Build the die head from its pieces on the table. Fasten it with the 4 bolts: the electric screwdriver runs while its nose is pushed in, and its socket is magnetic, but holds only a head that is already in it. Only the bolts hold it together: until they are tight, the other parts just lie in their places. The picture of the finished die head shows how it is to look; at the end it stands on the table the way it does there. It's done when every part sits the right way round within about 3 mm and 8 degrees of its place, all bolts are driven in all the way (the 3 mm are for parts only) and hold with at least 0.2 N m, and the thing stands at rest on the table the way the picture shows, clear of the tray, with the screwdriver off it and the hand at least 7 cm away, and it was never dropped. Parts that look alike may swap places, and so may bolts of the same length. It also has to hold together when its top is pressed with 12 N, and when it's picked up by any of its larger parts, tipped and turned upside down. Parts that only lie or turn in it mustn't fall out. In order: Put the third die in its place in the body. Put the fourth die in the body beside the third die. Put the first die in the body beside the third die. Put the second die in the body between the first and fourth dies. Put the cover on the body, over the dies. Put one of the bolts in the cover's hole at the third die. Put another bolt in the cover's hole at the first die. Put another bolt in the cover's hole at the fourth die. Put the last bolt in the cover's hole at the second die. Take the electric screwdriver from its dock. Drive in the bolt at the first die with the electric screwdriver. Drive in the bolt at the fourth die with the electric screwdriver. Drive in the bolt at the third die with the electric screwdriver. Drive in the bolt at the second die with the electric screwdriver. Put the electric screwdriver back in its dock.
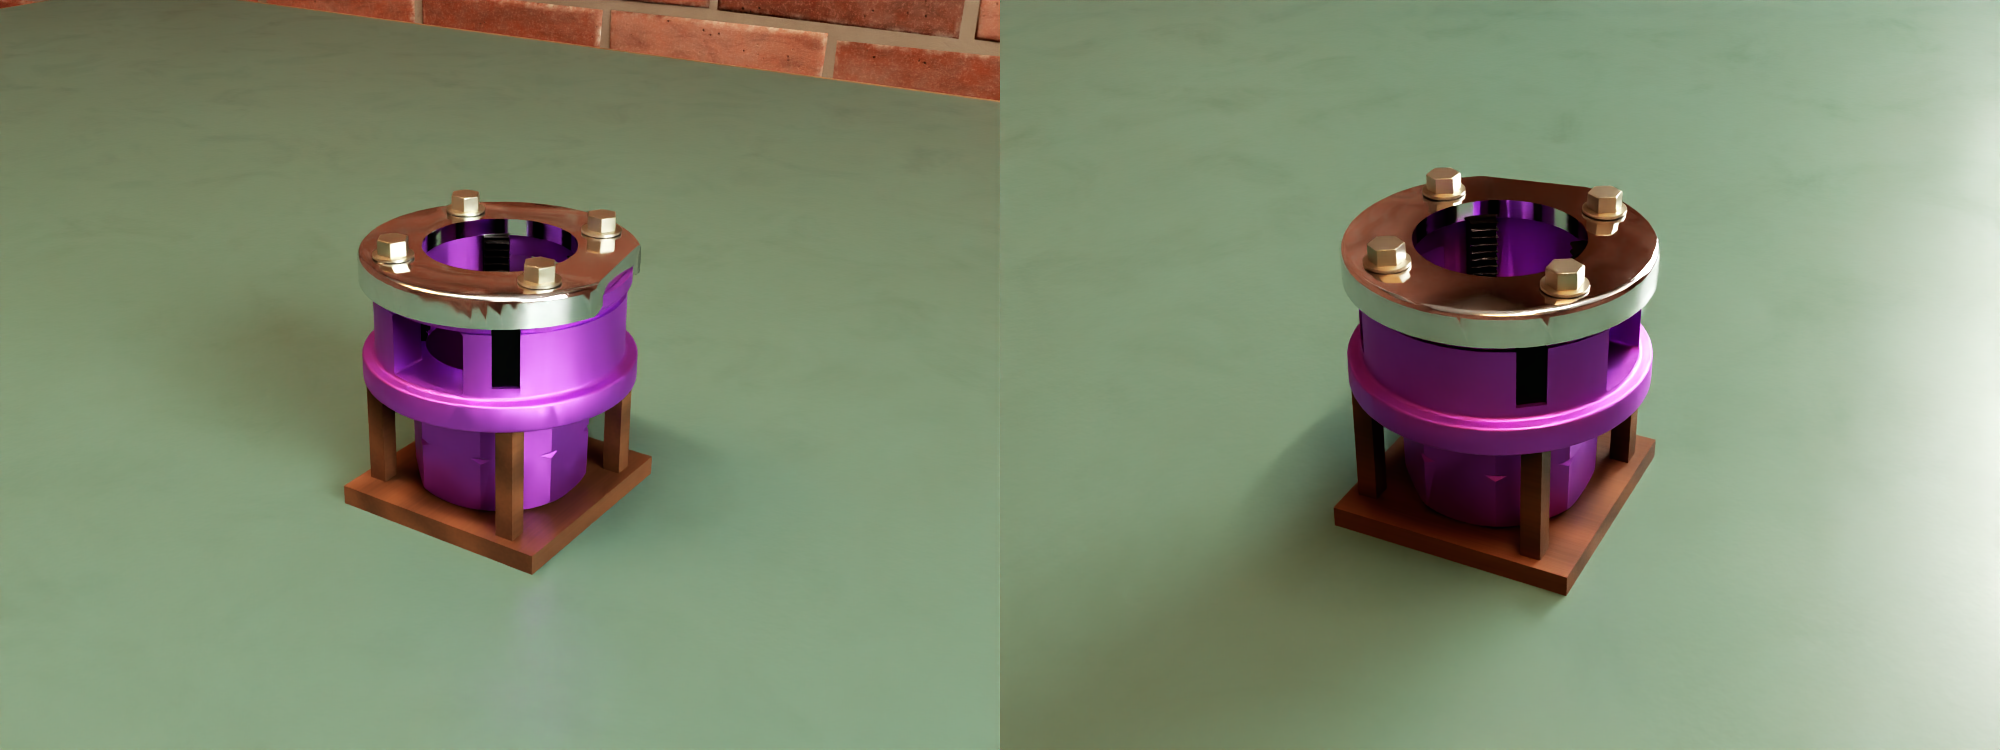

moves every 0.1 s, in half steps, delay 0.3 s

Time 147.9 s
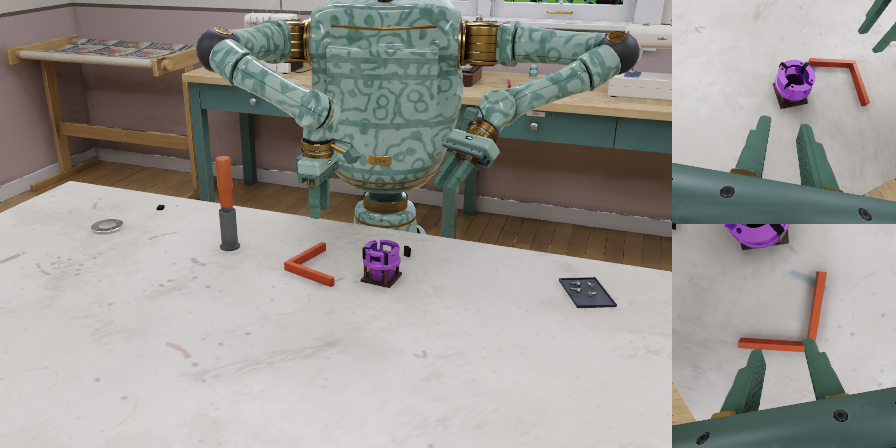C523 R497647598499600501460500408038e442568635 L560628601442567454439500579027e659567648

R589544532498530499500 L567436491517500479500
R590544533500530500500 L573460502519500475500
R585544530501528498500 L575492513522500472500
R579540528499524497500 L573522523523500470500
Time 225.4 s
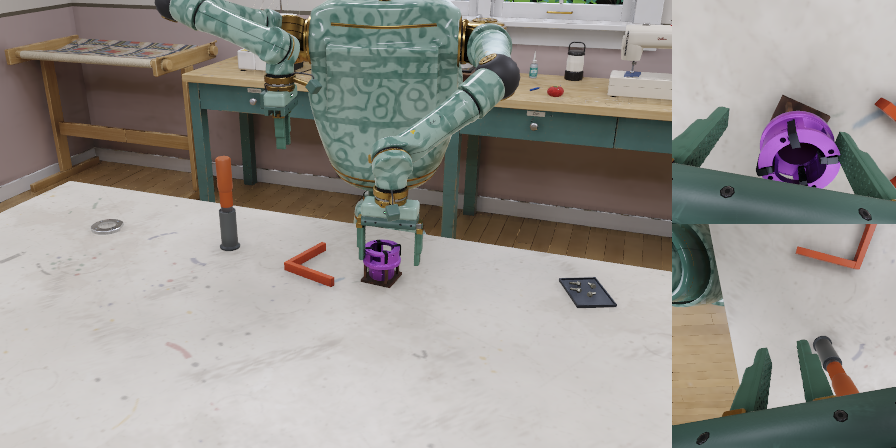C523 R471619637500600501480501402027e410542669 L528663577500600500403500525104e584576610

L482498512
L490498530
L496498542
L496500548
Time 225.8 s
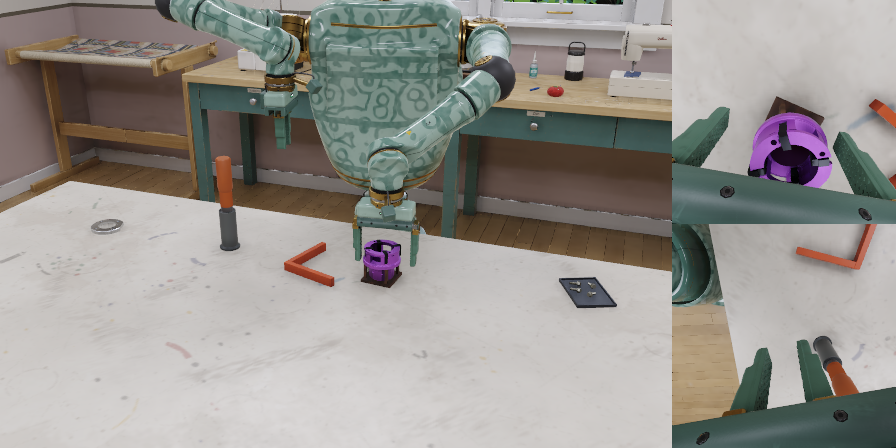C523 R472619636499600501480501402027e410542669 L526664577500600500403500525103e582577610

L494500552e503480499
L496500548
L493500527
L493500508
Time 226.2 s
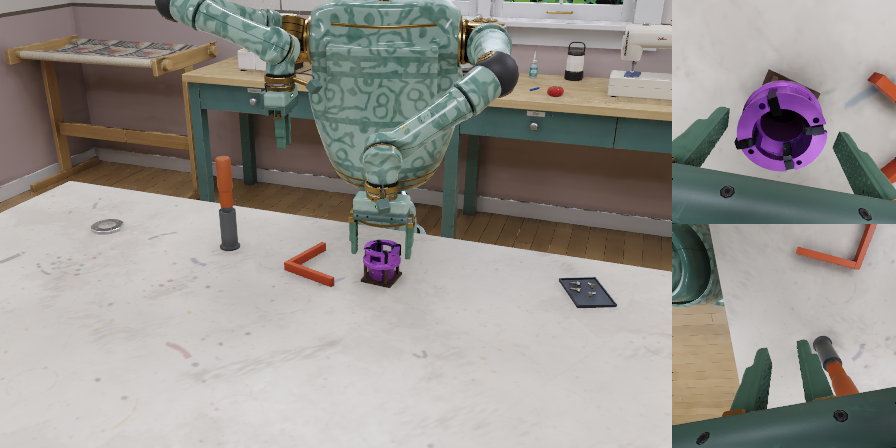C523 R472619637500600501480501402027e410542669 L524664587500600500403500525103e583573610

L491498501
L492498499
L492498499
L494500500
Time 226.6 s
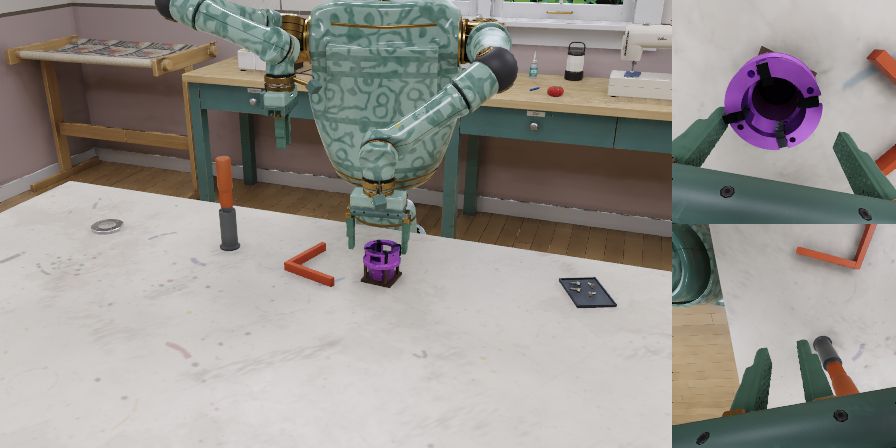C523 R472619636500600501480501402027e410542669 L522664591500600500403500525103e582572610

hold
L500500500
L512500503
L522496505
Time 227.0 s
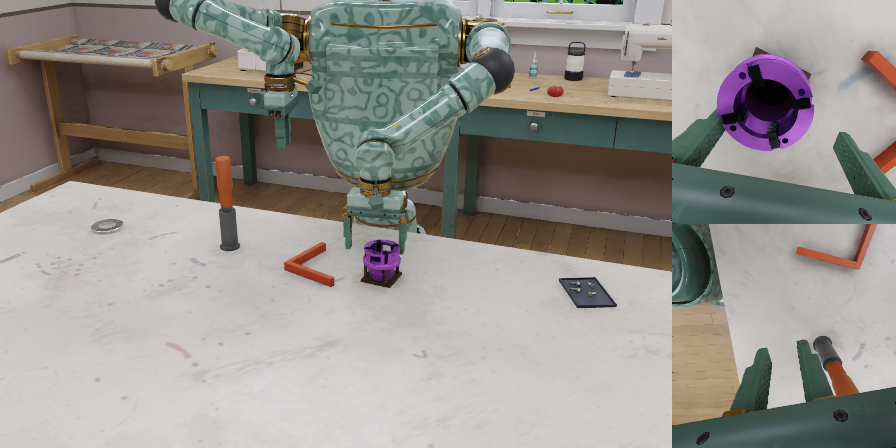C523 R472619637499600501480501402027e410542669 L521664590500600500403500525104e581572610

L518478503
L506464502
L499462502
L499470502
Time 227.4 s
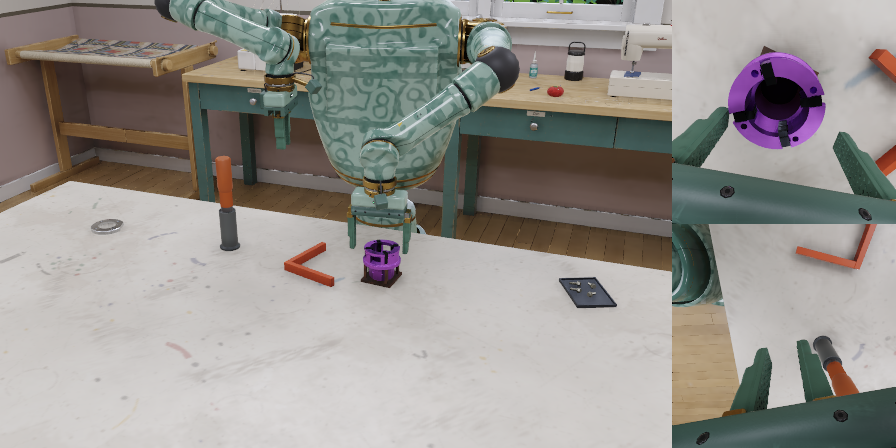C523 R472619637499600501480501402027e410542669 L524662591500600500403500525103e584571610

L502482501
L502494501
hold
hold
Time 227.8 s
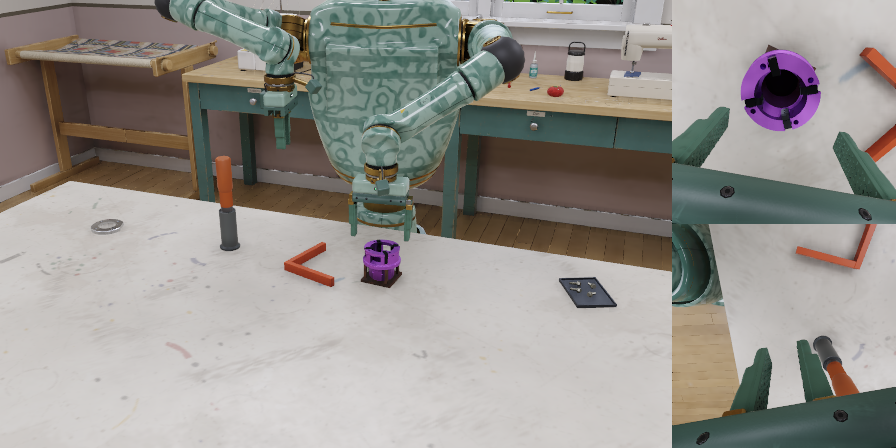C523 R471619637500600501480501402027e410542669 L524656591500600500403500525103e586567610

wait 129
R497498501500500500507 L502498501
R481496505 L511488505e506482500
R458494507500500500520 L525478512
R430490512e456524564 L551474523
R411488516500500500515e446546584 L573476532
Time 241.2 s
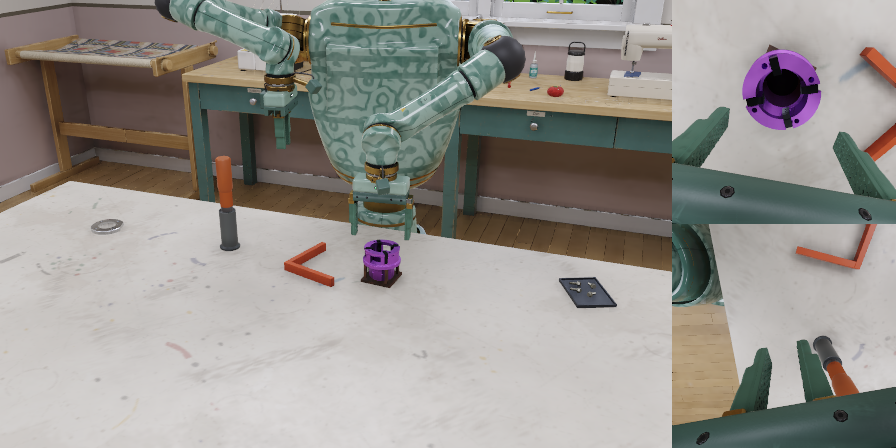C523 R471619637500600501480501402028e410542669 L525656591500600500403500525103e586567610

R402488518e451560594 L584476537
R395492520501498503515e459568595 L590476539
R394500517 L591476535
R394510517501500503513e483562579 L593474538
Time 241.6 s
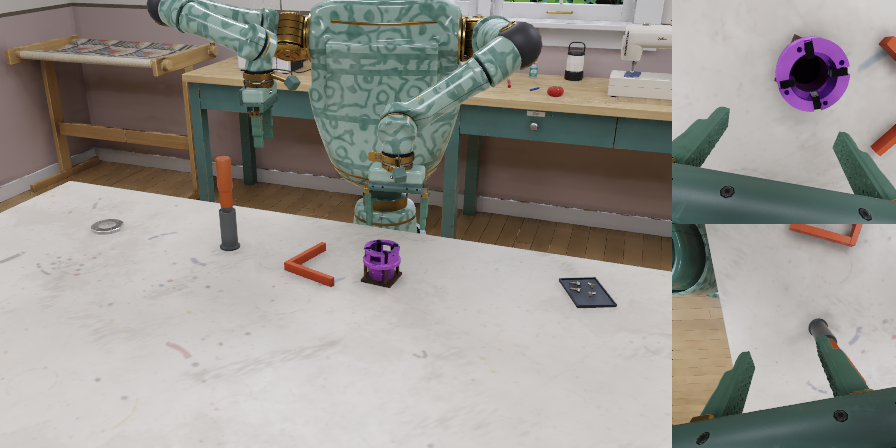C523 R455617639500600501481501402063e399551688 L537650596500600500403500525103e601557611

R400530517 L591476542e600500535
R405546515501498503513e495552559 L588476538
R409552512 L588474538e603516555
R408554514e502522542 L591474542
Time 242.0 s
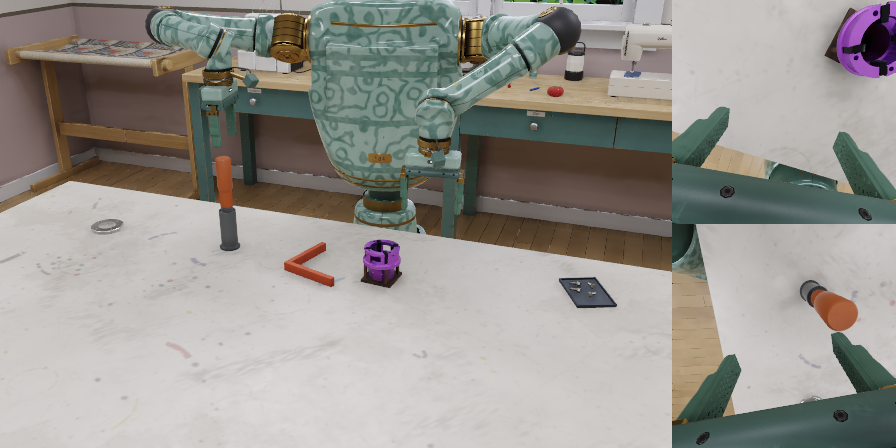C523 R435617642500600501481501402091e394562703 L555645603499600499403500525103e616553616

R409558517 L587482540
R406560513 L574482530e577524566
R404556513e504508523 L554484522
R405554515499498502505 L536492517e533514535
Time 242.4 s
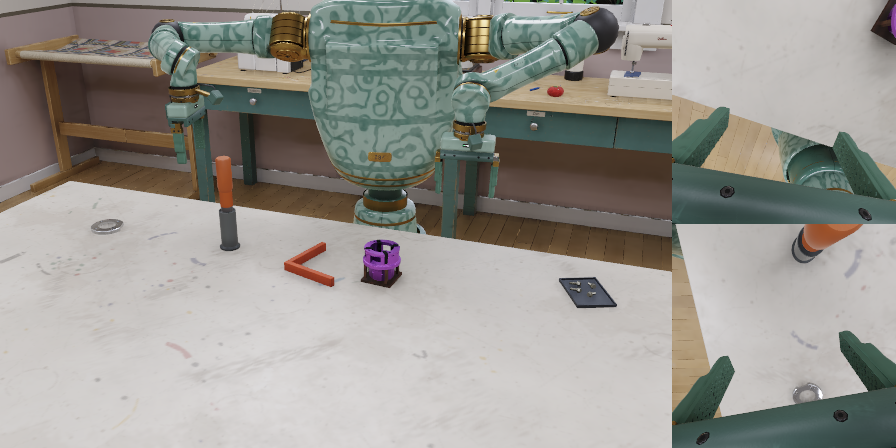C523 R414628645500600501482501402104e394571714 L574640612499600499403499525103e639556627

R409552517e500494504 L518496509
R408556514501500503497
R407554512498500504500
R410556515
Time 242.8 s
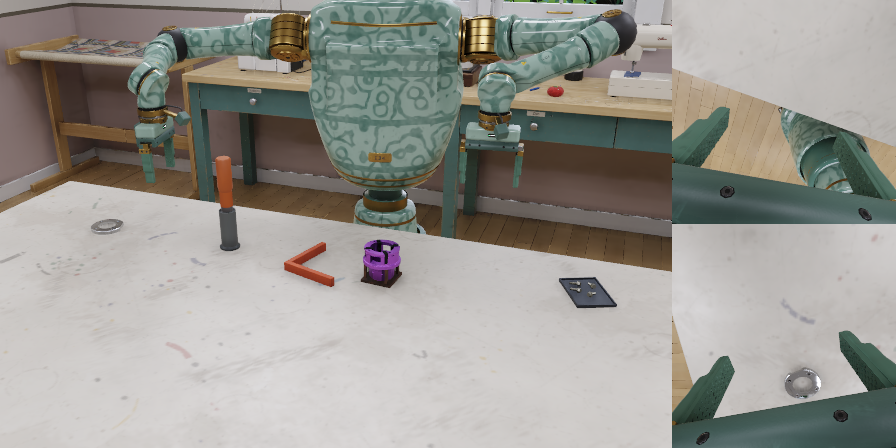C523 R394641648500600501483501401109e395575719 L586636617499600499403499525103e652559639

R410552515499498502500e497500466
R408552514e497504455
R411550511e498510447
R421546509 Le498494499
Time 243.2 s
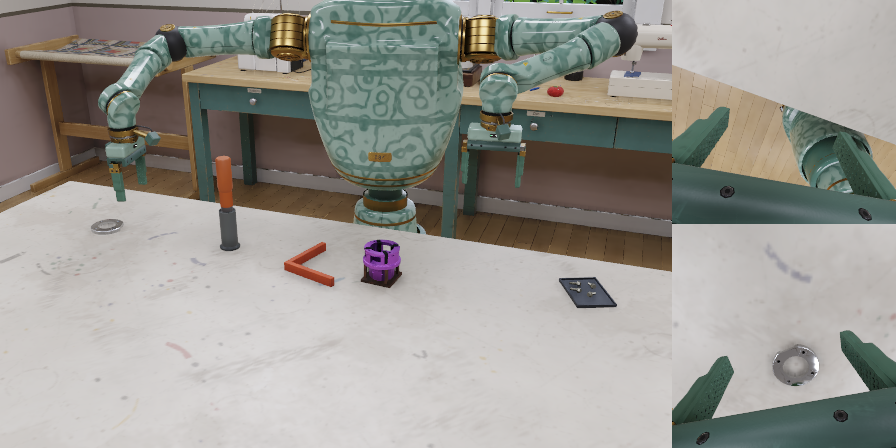C523 R374653652500600501483501401106e394573716 L587637617500600500403500525103e652559640

R441534508
R462520504
R482508501
hold
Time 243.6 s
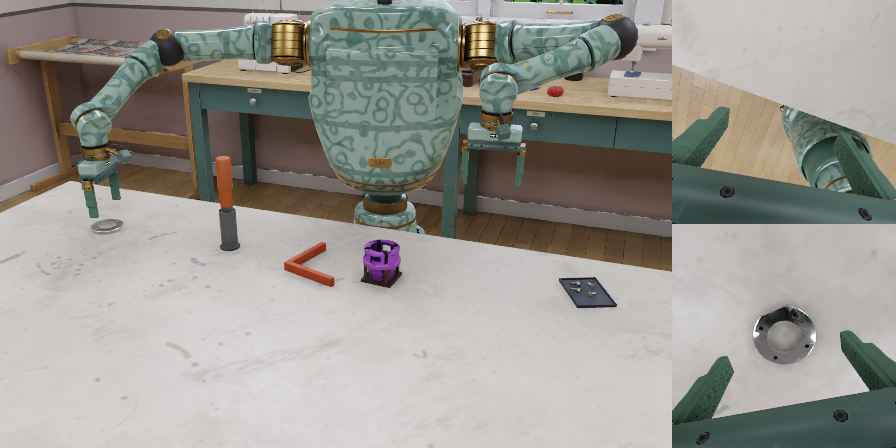C523 R354666655500600501484501401106e394576702 L587637617500600500403500525103e652560640

hold
hold
hold
hold
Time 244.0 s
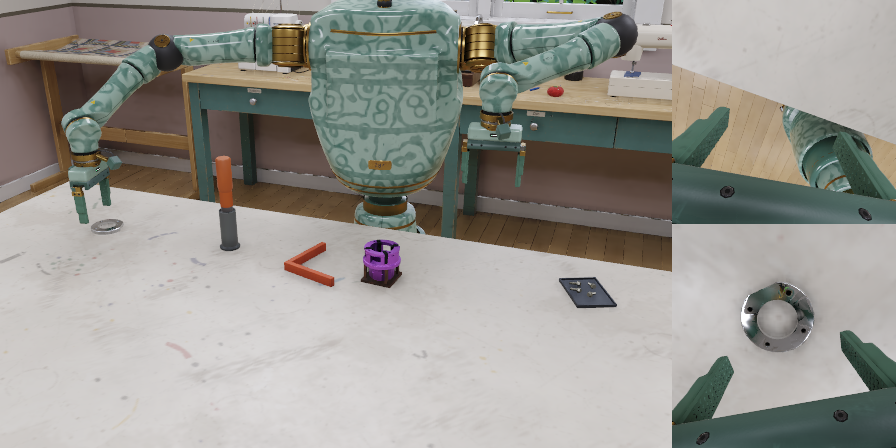C523 R351667655499600501484501401106e394576700 L587637617500600500403500525103e652560640

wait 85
R509508499
R520518499500498500497
R524528499500498500507e499510508
R526532500500500500491 Le500500500
R518530499e502514501
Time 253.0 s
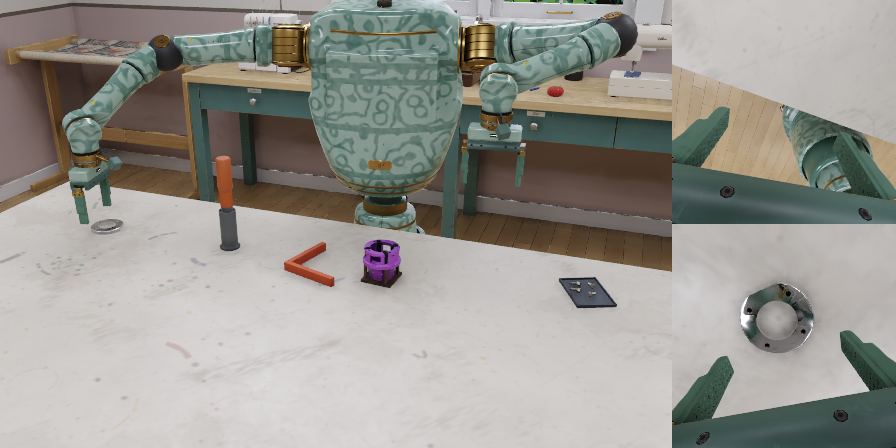C523 R352668655499600501484501401106e394576700 L587637617500600500403500525103e652560640

R509522499
R503516503 L501500503
hold
R500500500
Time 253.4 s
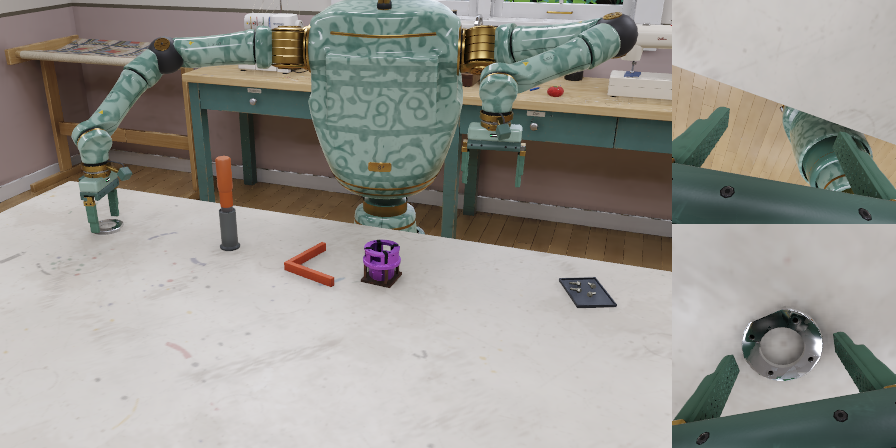C523 R356675654499600501485501401094e394579700 L587637617500600500403500525103e652560640

R499500502500500500474
hold
hold
hold
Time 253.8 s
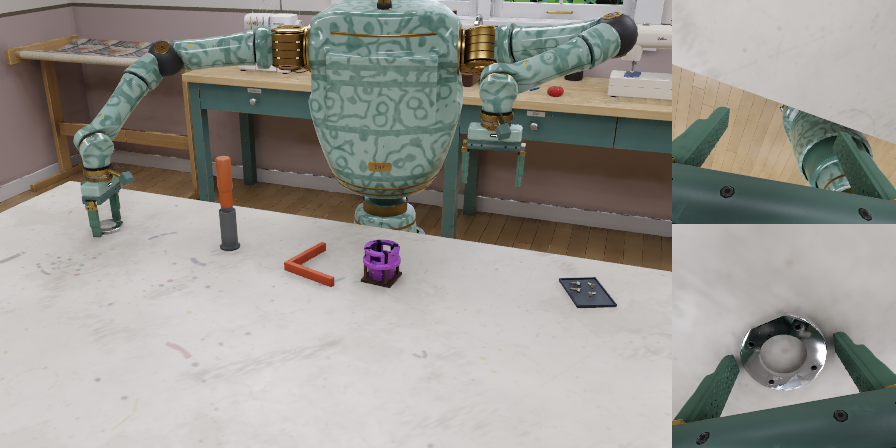C523 R357677655499600501485501401094e394580699 L587637617500600500403500525103e652560640

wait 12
R502496501
R504480500
R510460496
R537444485
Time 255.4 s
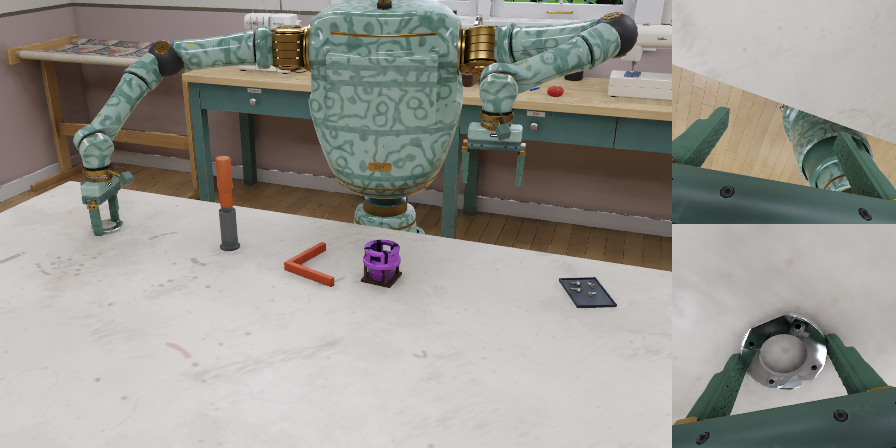C523 R357677655499600501485501401079e394580699 L587637617500600500403500525103e652560640

R562436476500504500500
R573432469
R576432468500504500500
R578432467501504498500
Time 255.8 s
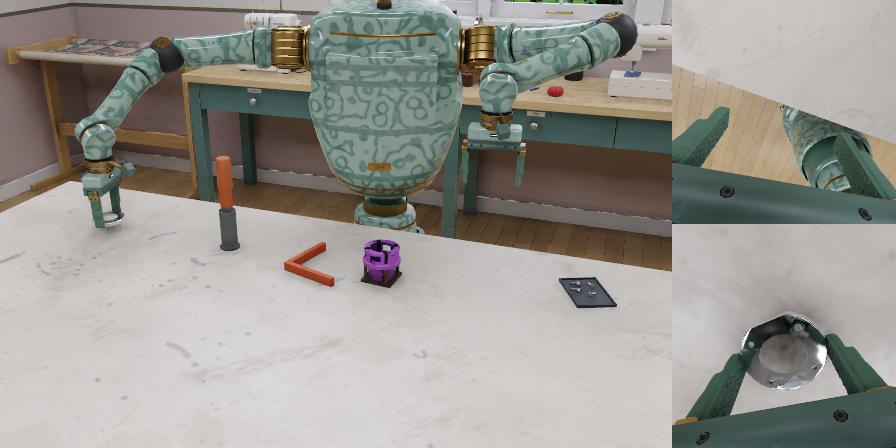C523 R362668652499600501484501401079e394578708 L587637617500600500403500525103e652560640

R581432466501504498500
R581432466501504498500
R581430466501504498500
R581430466501504498500
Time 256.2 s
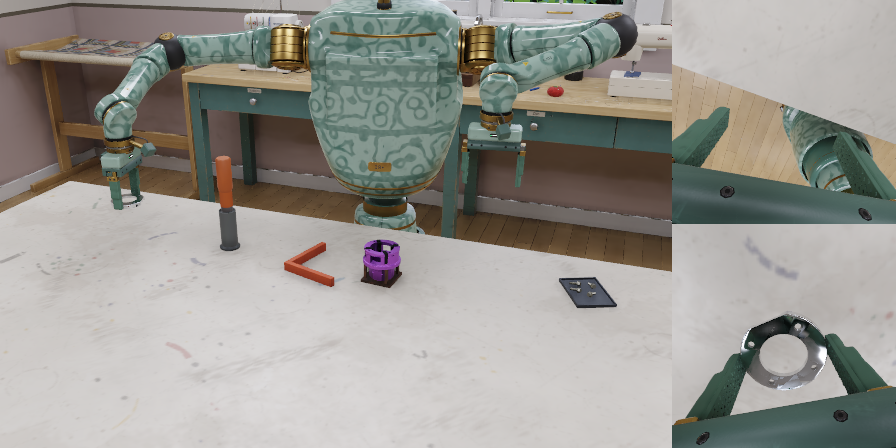C523 R376655646498600501481500402079e394578712 L587637617500600500403500525103e652560640

R581432466500504500500
R580432468
R582430469501504498500
R584430469501504498500e502482453
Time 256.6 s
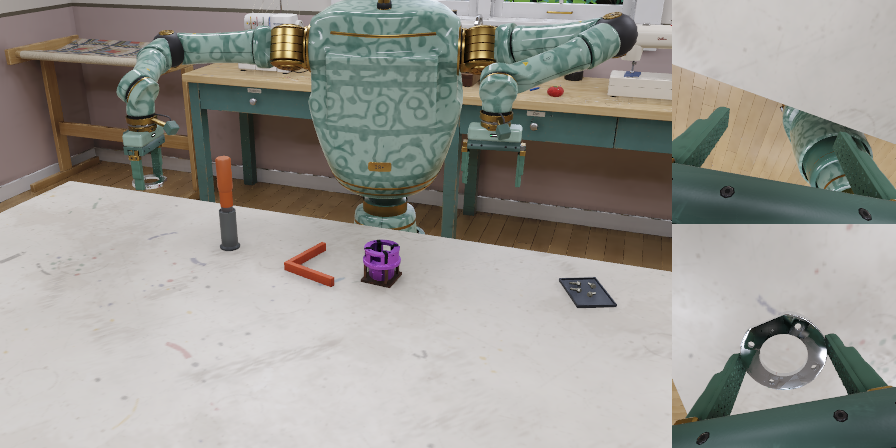C523 R393640639498600501478500402079e394576710 L587637617500600500403500525103e652560640

R585434468501504498500
R588446465501504498500
R591456462
R598476460500504500500
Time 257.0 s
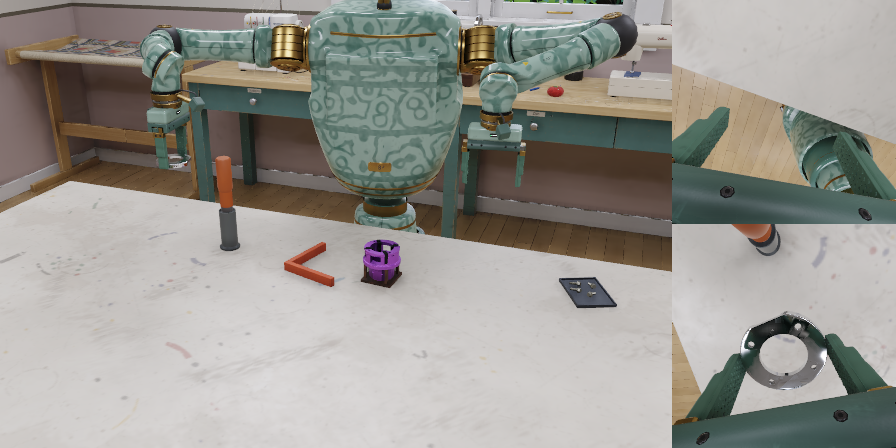C523 R413623631498600501475500403079e394570698 L587637617500600500403500525103e653561640

R601492459500506500500
R604500458499504497500e530494417
R605500461499504497500 Le498492499
R603510460499504497500e541500415
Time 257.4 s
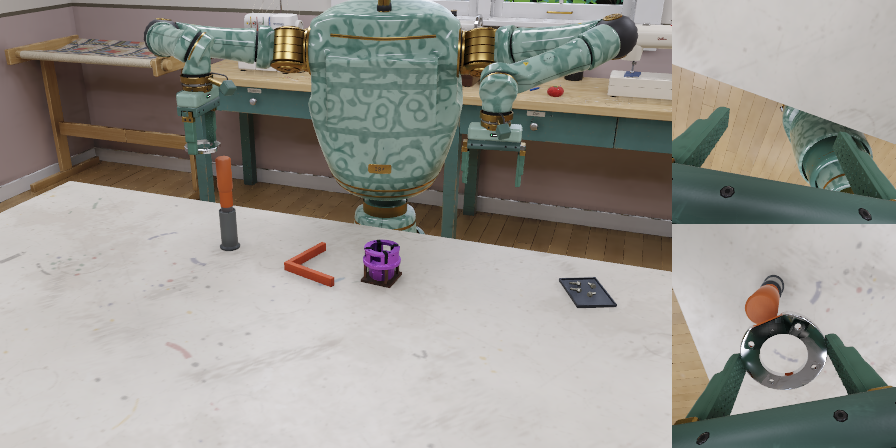C523 R431616624498600501472501404079e397565686 L587637617500600500403500525103e653561640

R600520461499504497500
R596538461501504498500
R593540458498506499500
R593548462
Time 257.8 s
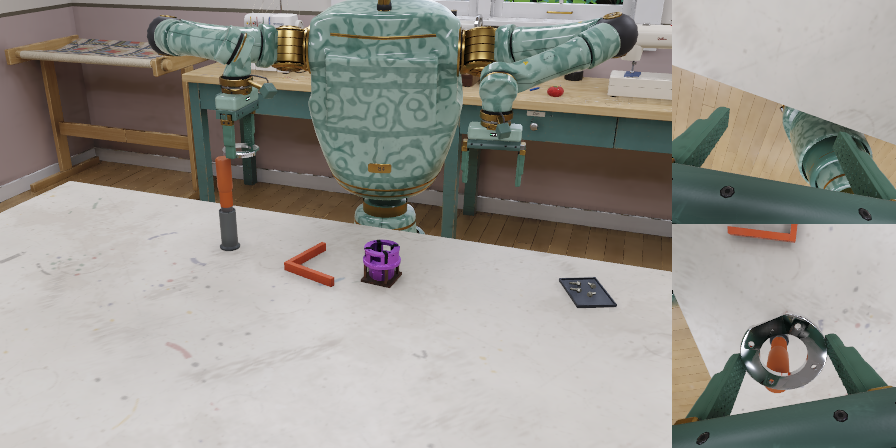C523 R456617614498600501468501405079e407564663 L587637618500600500403500525103e653561640

R592550466498504499500
R592550466499504497500
R591550464499504497500
R589550463498504499500
